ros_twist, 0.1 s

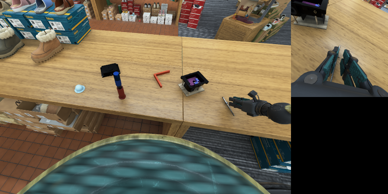R 548 -499 62, 71 16 -69, 23 -97 0, 16. Base. Camera 122 -1 654, 59 4 -81, 6 -100 0

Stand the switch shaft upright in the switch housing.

twist: {linear: {x: -0.082, y: 0.001, z: -0.043}, angular: {x: 0.09, y: -0.58, z: -0.01}}
gripper: {position: 0.016}
cmd_vel: {linear: {x: 0.000, y: 0.000}, angular: {z: 0.00}}
